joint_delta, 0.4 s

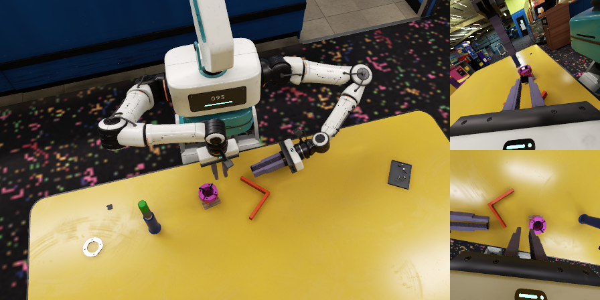R joints 116 21 -95 107 -66 87 -104, 366 -33 181, 0 0 -100, 14 -99 0, 22. L joints 26 79 -50 127 149 -36 74, 339 99 118, 12 -96 -26, -96 -5 -26, 21. Torso joints 255. Base. Camera 1045 -69 1379, -54 5 -84, 16 99 -5

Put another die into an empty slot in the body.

R499500499501499499501500 L505311459468442583620496 T501 B500500500
